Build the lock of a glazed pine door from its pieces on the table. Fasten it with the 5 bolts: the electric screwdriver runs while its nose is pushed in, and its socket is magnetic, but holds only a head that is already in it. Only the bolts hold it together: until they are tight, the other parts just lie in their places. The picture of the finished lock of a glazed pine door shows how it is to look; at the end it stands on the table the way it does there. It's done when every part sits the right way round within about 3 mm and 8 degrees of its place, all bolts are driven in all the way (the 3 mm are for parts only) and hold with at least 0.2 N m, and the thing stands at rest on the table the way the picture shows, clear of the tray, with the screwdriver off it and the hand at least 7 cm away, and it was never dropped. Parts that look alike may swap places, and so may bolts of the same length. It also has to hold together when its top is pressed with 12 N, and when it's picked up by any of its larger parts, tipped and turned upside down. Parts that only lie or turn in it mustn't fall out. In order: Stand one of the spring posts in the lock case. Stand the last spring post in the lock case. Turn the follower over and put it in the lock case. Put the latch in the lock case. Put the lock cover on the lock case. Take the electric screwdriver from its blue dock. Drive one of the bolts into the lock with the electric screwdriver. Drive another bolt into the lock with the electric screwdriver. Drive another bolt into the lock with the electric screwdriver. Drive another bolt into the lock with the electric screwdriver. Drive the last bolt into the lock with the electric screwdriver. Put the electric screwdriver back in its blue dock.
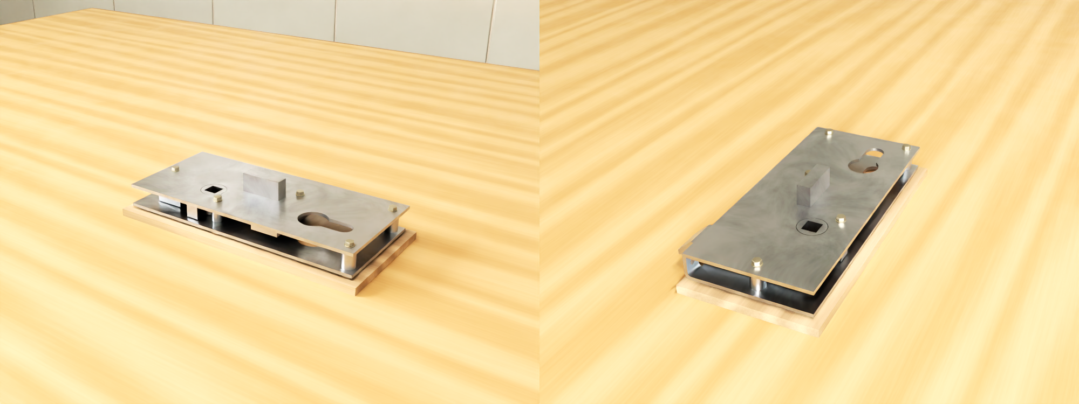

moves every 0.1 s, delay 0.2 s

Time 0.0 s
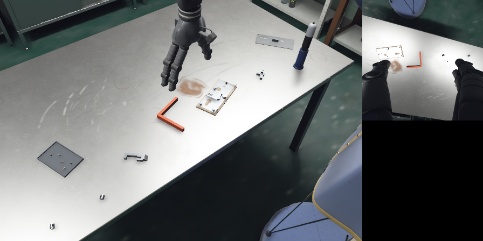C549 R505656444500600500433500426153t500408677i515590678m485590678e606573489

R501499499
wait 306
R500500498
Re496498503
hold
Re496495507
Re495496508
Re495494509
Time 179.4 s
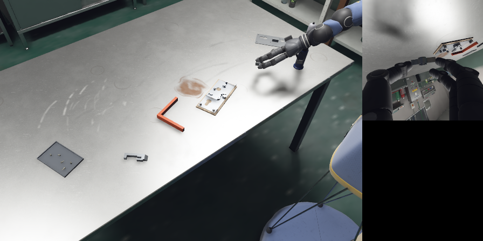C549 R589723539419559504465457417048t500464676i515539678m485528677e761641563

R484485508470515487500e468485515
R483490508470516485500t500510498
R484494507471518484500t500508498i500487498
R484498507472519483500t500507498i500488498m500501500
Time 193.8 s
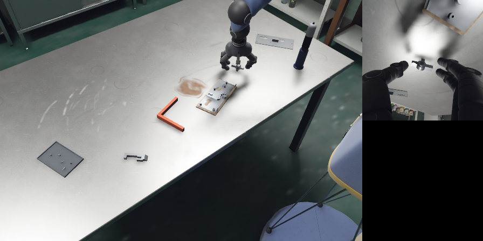C549 R564735544513594532402507519070t500453677i515545679m485546679e631592557

R500503498
R500502499
R500501499
R501501499
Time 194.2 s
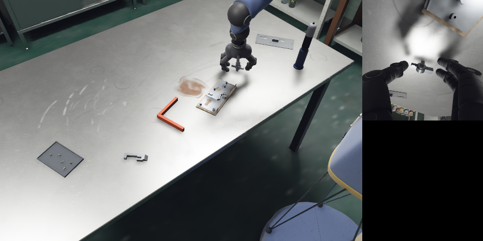C549 R564737544513594532402507519070t500453677i515545679m485546679e630593557

R500501499
R500501499
R500501498
R500499499
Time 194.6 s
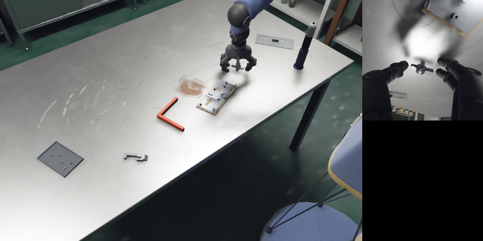C549 R564738544513594532402507519070t500453677i515545678m485546679e630594557

hold
Ri500500499
hold
hold
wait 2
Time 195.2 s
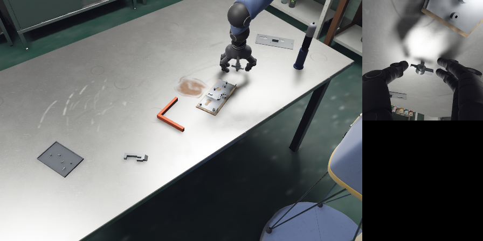C549 R564738544512594532402507519070t500453677i515545678m485546679e630594557

Ri500500501
R500498498
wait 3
Rt500504500i500496500m500496500
Rt500512500i500488500m500488500
Rt500508500i500493500m500493500
Rt500505499i500496499m500496499
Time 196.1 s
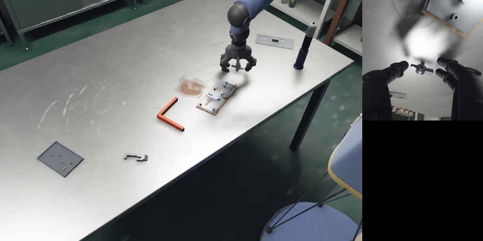C549 R564738544513594532402507519066t500455677i515543678m485544679e630594557

Rt500509498i500494498m500493498
R500498499t500516496i500489497m500487497
Ri500489498
Rt500516496i500490498m500482496
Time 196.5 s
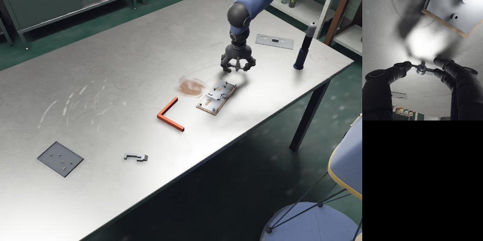C549 R564738544513594532402507519053t500462676i515535678m485538678e630594557

Rt500515496i500493499m500480496
Rm500479496
Rt500513497i500499500m500482497
Rt500510498i500503501m500484497
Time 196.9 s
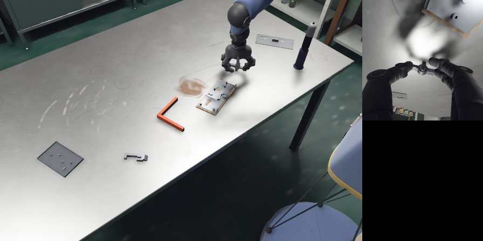C549 R564738544513594532402507519043t500466676i515522675m485540678e630594557

Rt500509498i500504501m500485497
Rt500507499m500486498
Ri500503501
Rm500484497
Rm500485497
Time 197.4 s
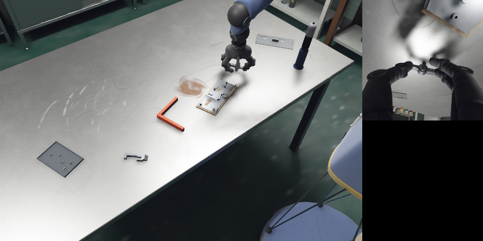C549 R564738544513594532402507519045t500465676i515525676m485540679e630594557

Rm500487497
Rt500507498i500501500m500488498
hold
Rm500487497
Rt500508498m500486497
Rt500510498i500499500m500485497
Rt500511498i500498500
Rm500485497
hold
Rt500509498i500501500m500487498
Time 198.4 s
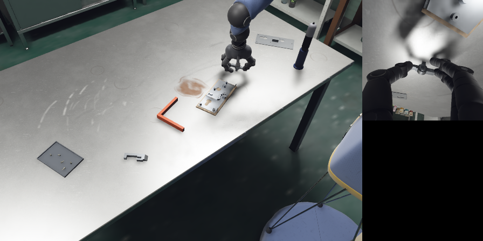C549 R564738544513594532402507519046t500465676i515526676m485539678e630594557

Rt500508498m500488498
Rt500507498i500502500
Rm500489498
Rm500487497
Rt500509498i500499500m500486497
Rt500510498m500485497
Rt500511497i500498499m500485497
hold
Rt500510498i500499500
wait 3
Rt500509498i500501500m500487498
hold
hold
Rt500508498m500486497
hold
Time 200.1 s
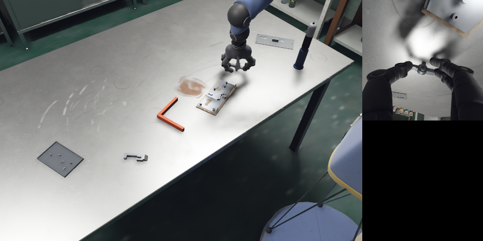C549 R564738544513594532402507519046t500464676i515526676m485539678e630594557

Rt500509498m500485497
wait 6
R500496499
R500490499
R501484499499501503500
R502482500495504509500
R504484502491507515500e557496524
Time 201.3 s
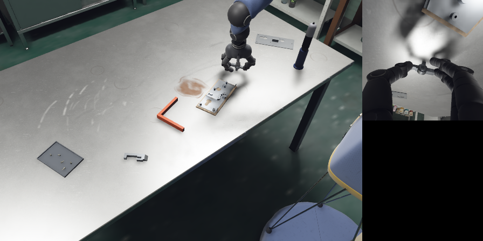C549 R564737544513594532402507519046t500464676i515526676m485539678e631593557

R506489503489507518500e567498526
R505491503489507520500
R504492502488508520500
R504495501486508519500e577526522
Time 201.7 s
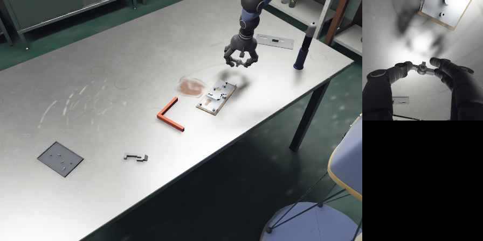C549 R565731545497598521404491527046t500464676i515526676m485539678e651590565

R503496502485508519500
R504497502484507520500
R505498503483507520500e580541510
R505499503481508520500
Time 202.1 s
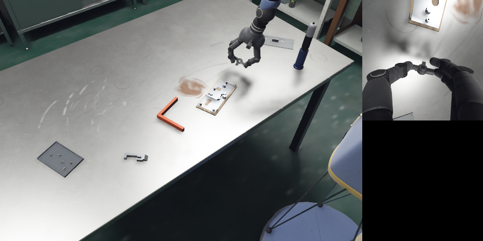C549 R566729545472596505413472541046t500464676i515526676m485539678e682599575

R505501503478508522500
R505504504475508523500e573551494
R506506505474507522500
R505508504475505520500
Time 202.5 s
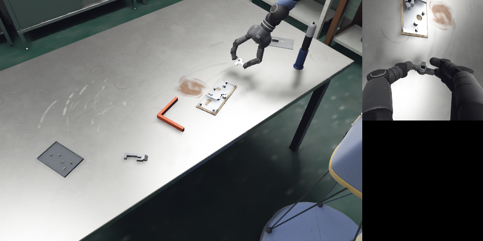C549 R567729546449585488426464557046t500464676i515526676m485539678e713616578

R505511503476504518500
R504510503478503516500
R504510502481502514500e511532495
R503511501486501511500
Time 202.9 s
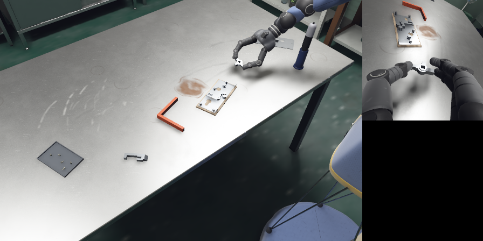C549 R568732547425556465443472577046t500464676i515526676m485539678e732634574

R502512500491501507500
R501511499
R500507499
R500501499500500501500
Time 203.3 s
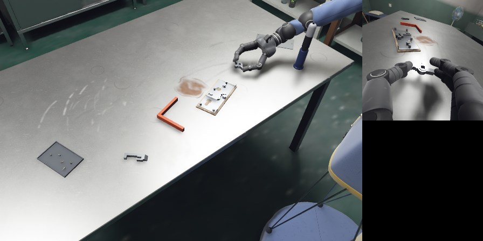C549 R569736548417536457448482584046t500464676i515526676m485539678e735645573

hold
hold
hold
hold
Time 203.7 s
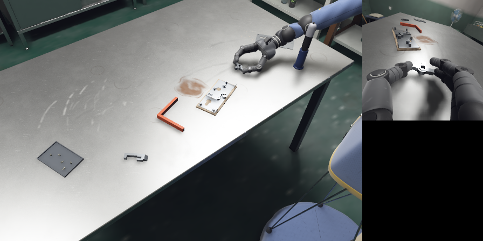C549 R570738548417534456449482584046t500464676i515526676m485539678e735646573

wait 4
R500499498
R500500498501500499500
R499501499502500499500
R499502499
R500504498
R501503499
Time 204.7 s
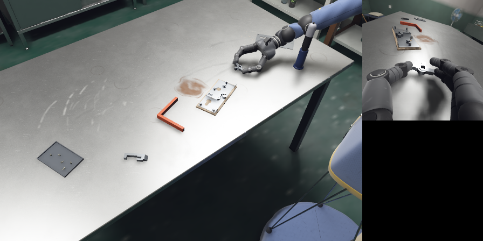C549 R569739548417535457449481584046t500464676i515526676m485539678e734646573

R500501499
R500501499
hold
R500498499
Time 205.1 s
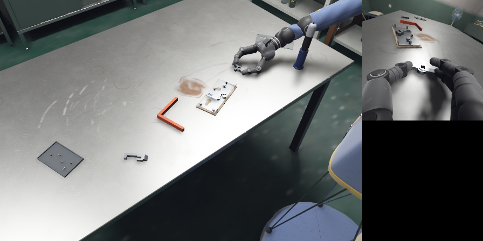C549 R569740548417535457448481584046t500464676i515526676m485539678e734647573

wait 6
Rt500507498m500488498
Rt500503499m500496499
Rt500499500i500501500m500501500
Rt500498500i500502500m500502500
Rt500497500i500504500m500503500
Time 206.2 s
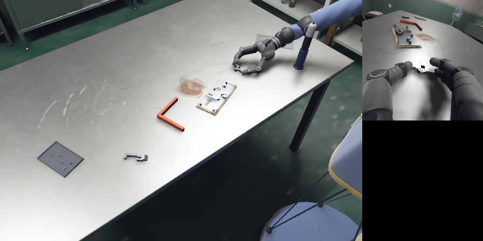C549 R569740548417536457449481584046t500464676i515526676m485539678e734647573

R500499499t500496500i500505500m500504500
Rt500492500i500515501m500508500
Ri500514501m500504500
Rt500493500i500511501m500500499
Rm500498500
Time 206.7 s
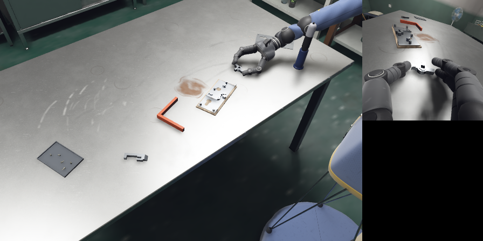C549 R569741548417536457449481584058t500459676i515533677m485545678e734647573

Rt500495501
R500495499
R500490498t500495501
R500485498t500499500
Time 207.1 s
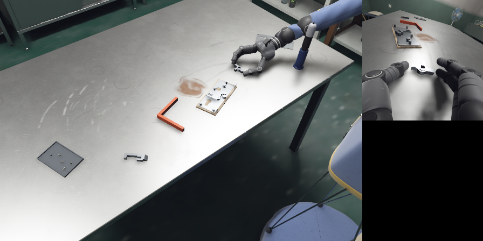C549 R569740548417535457449481584067t500455676i515544678m485545678e734647573

R500484498t500502500
R500488499
hold
hold
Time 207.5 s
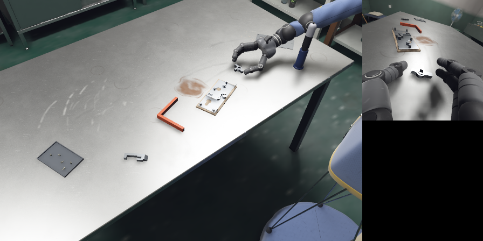C549 R569736548417536457449481584071t500451677i515544678m485545678e736645573

hold
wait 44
R500494499
R500487498
R500487498
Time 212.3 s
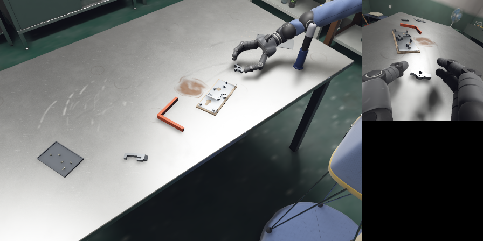C549 R569734548417536457449481584069t500453677i515544678m485545678e736645573

R500493498
R500497499
hold
hold
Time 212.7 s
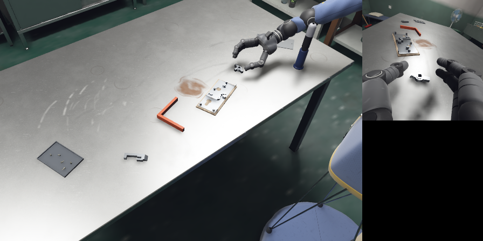C549 R569731548417536457449481584069t500453677i515544678m485545678e738643572

hold
Ri500502501
Rt500492502i500509503m500508502
Rt500480503i500519503m500523503
Rt500468502i500534501m500531501
Rt500467499i500532499m500530499
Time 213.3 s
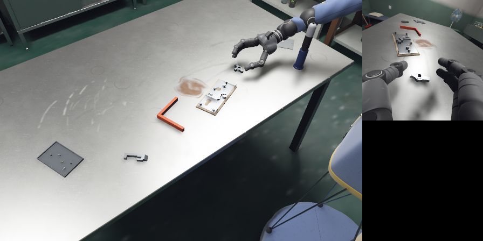C549 R569731548417536457449481584079t500449678i515550680m485550680e738643572

Rm500524497
Rt500487497i500513497
Rt500493497m500507498
Rt500496498
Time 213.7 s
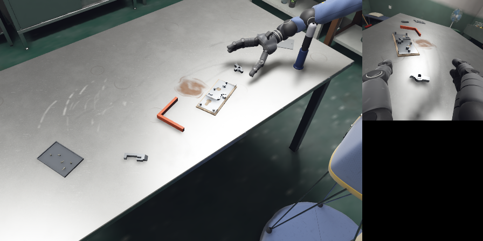C549 R569731548417536457449481584151t500412678i515584680m485587679e738643572

Rt500499499
hold
Rt500508500i500492500m500492500
Rt500513500i500488500m500488500
Rt500512500i500489500m500489500
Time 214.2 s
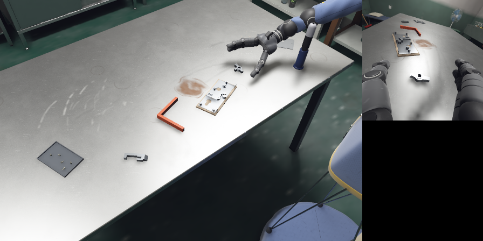C549 R569731548417536457449481584153t500408676i515590678m485591678e738643572

Rt500509500i500489500m500489500
Rt500507500i500489500m500489500
Rt500505500i500489500m500489500
Rt500506500i500489500m500489500
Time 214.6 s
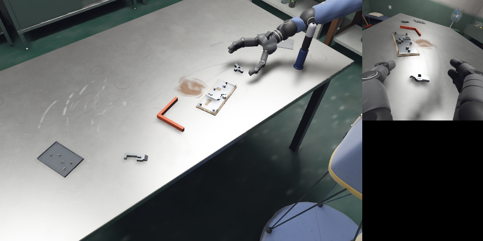C549 R569731548417536457449481584131t500423677i515576678m485576678e738643572

Rt500507500i500489500m500489500
Rt500508500i500489500m500489500
Rt500508500i500489500m500489500
Rt500508500i500489500m500489500
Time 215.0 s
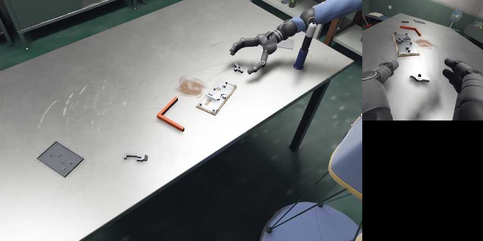C549 R569731548417536457449481584109t500431677i515561678m485562678e738643572

Rt500509500i500488495m500488496
Rt500509500i500488489m500488490
Rt500509500i500487483m500487483
Rt500509498i500491487m500491486
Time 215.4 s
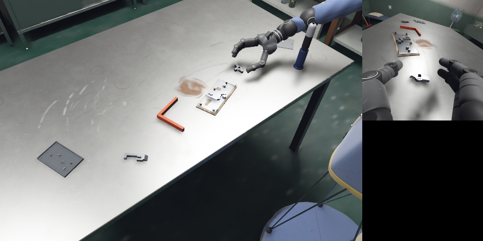C549 R569731548417536457449481584088t500439677i515549678m485550678e738643572

Rt500511491i500497493m500497493
Rt500512486i500499498m500499498
Rt500512485
Rt500510497i500496499m500496499
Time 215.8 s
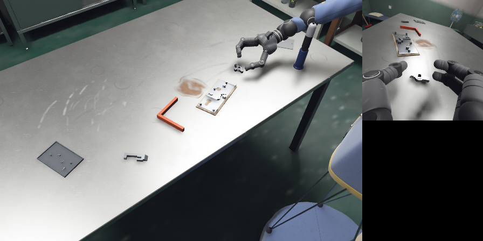C549 R569731548417536457449481584058t500453674i515533661m485534661e738643572

Rt500509504i500491497m500490497
Rt500514501i500487495m500486495
Rt500510496i500491497m500491497
R500498499503499499500t500492496i500508502m500508502
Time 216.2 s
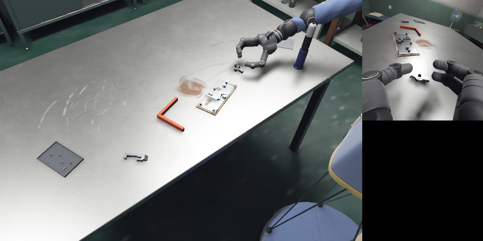C549 R569731548417536457449481584040t500467665i515530659m485530659e738643572

R499498499509496497500t500489496i500511504e493488503
R498497499515494495500t500491497
R496495499520492493500m500504501
R497496499523489491500e478470508
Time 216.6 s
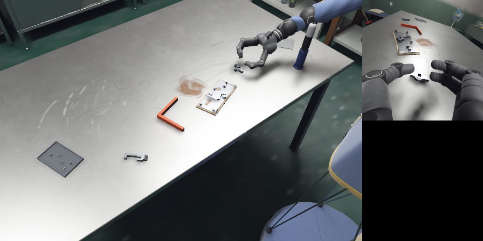C549 R569731548419539457446477581039t500468661i515530659m485529659e737641573

R496494499526487489500
R496494499528484487500
R495493498528482486500e451455508
R495495498526480485500
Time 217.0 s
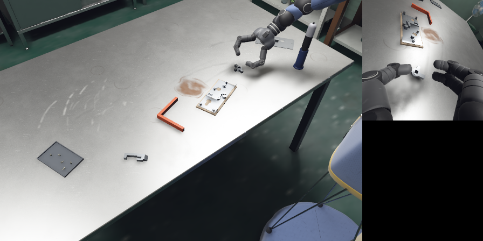C549 R568730548430561462432460561046t500465659i515533660m485533660e728629575

R495497498525479484500
R495501498524478483500e430456497
R495502499522477483500
R495505499519478483500e428469491
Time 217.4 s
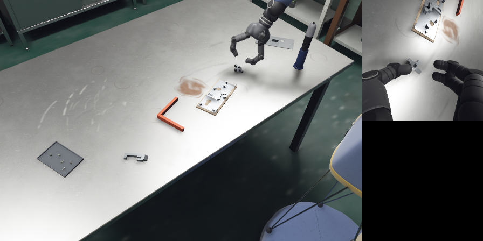C549 R567729549450582472414457527046t500465659i515533660m485533660e707612578

R496507498515480483500e433485492
R497512498512482484500
R496513498510484487500
R496510498509487489500
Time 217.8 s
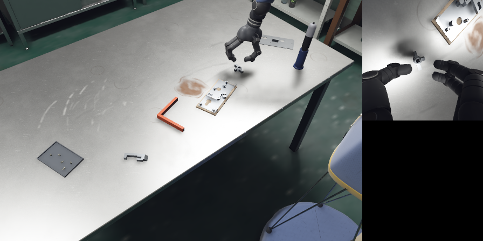C549 R566732549477596487404475487046t500465659i515533660m485533660e679599575

R498509497507490491500e461500490
R498506497505493494500e475507495
hold
R500499499501499499500
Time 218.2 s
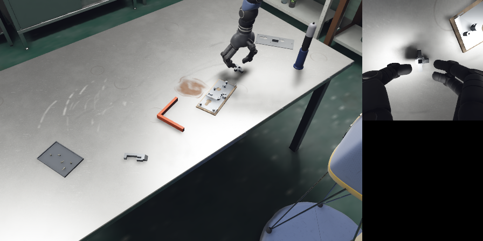C549 R565738549497600498407497462046t500465659i515533660m485533660e660596570

hold
hold
hold
hold
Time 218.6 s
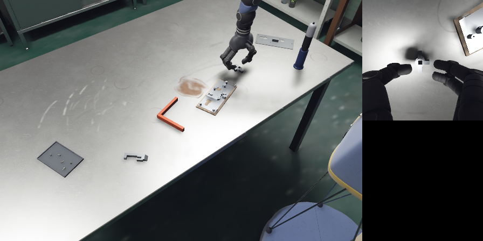C549 R565739549500600500409500459046t500465659i515533660m485533660e657597569

hold
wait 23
R500501499
R500508499
R500513499
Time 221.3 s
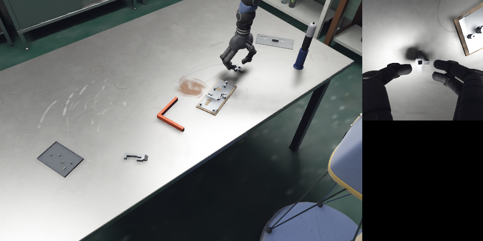C549 R565739549500600500409500459046t500465659i515533660m485533660e657597569

R500513499
R500509498
hold
hold
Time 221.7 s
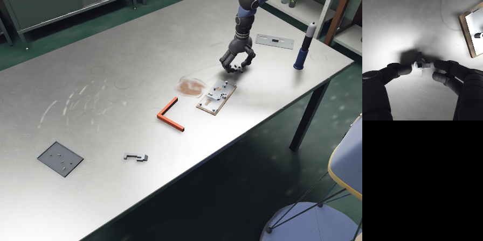C549 R565744549500600500409500459046t500465659i515533660m485533660e655600570

Rt500501500i500498500m500498500
Rt500509500i500489500m500489500
Rt500510500i500489500m500488500
Rt500505500i500495500m500495500
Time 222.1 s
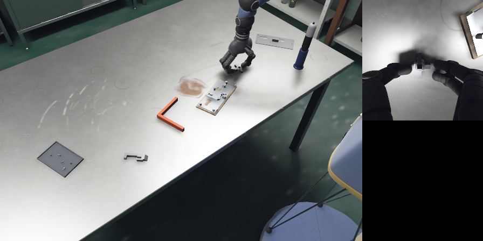C549 R565745549500600500409500459044t500466659i515532660m485532660e655601570

Rt500498500
Rt500502498i500496498m500498499
R500499499t500507496i500492496m500494497
Rt500510495i500491496m500492496
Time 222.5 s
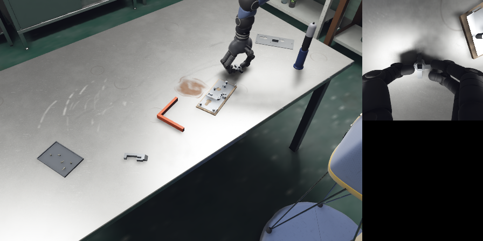C549 R565745549500600500409500459031t500471659i515526661m485524660e655601570

Rt500508496
Rt500510496i500489496m500495499
Rt500510496i500488496
Rt500511496m500497500
